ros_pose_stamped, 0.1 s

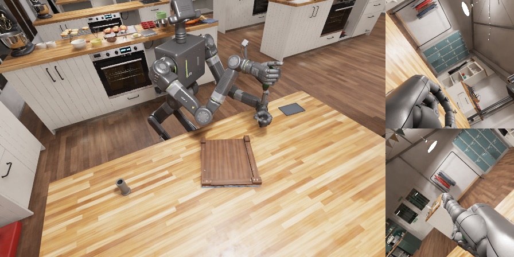R 593 -30 455, 87 49 -2, 49 -87 2, 0, tips 65 95 80, 22 41 70, 5 41 71, -11 38 70, -29 44 74. L 536 -71 174, -29 -94 18, -95 30 -1, 0, tips 18 -41 106, 19 -53 108, 7 -45 63, -10 -43 56, -22 -42 51. Base. Camera 724 -846 850, -46 56 -69, 81 58 -7
right_pose: {position: {x: 0.5928, y: -0.0300, z: 0.4552}, orientation: {x: -0.688, y: -0.186, z: -0.681, w: 0.170}}
right_gripper: {position: 0.0000}
right_thumb: {thumb_x: 0.0653, thumb_y: 0.0954, thumb_z: 0.0796}
right_index: {index_x: 0.0218, index_y: 0.0414, index_z: 0.0704}
right_middle: {middle_x: 0.0053, middle_y: 0.0410, middle_z: 0.0710}
right_ring: {ring_x: -0.0112, ring_y: 0.0382, ring_z: 0.0703}
right_little: {little_x: -0.0286, little_y: 0.0443, little_z: 0.0738}
left_pose: {position: {x: 0.5359, y: -0.0713, z: 0.1740}, orientation: {x: 0.376, y: -0.516, z: 0.457, w: 0.619}}
left_gripper: {position: 0.0000}
left_thumb: {thumb_x: 0.0183, thumb_y: -0.0408, thumb_z: 0.1057}
left_index: {index_x: 0.0191, index_y: -0.0531, index_z: 0.1076}
left_middle: {middle_x: 0.0068, middle_y: -0.0446, middle_z: 0.0631}
left_ring: {ring_x: -0.0099, ring_y: -0.0430, ring_z: 0.0563}
left_little: {little_x: -0.0218, little_y: -0.0419, little_z: 0.0513}
base: {forward: 0.0000, left: 0.0000, turn_left: 0.000}

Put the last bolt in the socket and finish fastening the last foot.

right_pose: {position: {x: 0.5937, y: -0.0334, z: 0.4509}, orientation: {x: -0.693, y: -0.177, z: -0.681, w: 0.156}}
right_thumb: {thumb_x: 0.0639, thumb_y: 0.0956, thumb_z: 0.0800}
right_index: {index_x: 0.0220, index_y: 0.0423, index_z: 0.0666}
right_middle: {middle_x: 0.0056, middle_y: 0.0427, middle_z: 0.0681}
right_ring: {ring_x: -0.0113, ring_y: 0.0388, ring_z: 0.0669}
right_little: {little_x: -0.0286, little_y: 0.0443, little_z: 0.0724}
left_pose: {position: {x: 0.5369, y: -0.0712, z: 0.1748}, orientation: {x: 0.367, y: -0.519, z: 0.465, w: 0.616}}
left_thumb: {thumb_x: 0.0186, thumb_y: -0.0467, thumb_z: 0.1018}
left_index: {index_x: 0.0203, index_y: -0.0482, index_z: 0.1044}
left_middle: {middle_x: 0.0068, middle_y: -0.0447, middle_z: 0.0635}
left_ring: {ring_x: -0.0099, ring_y: -0.0426, ring_z: 0.0569}
left_little: {little_x: -0.0215, little_y: -0.0420, little_z: 0.0514}
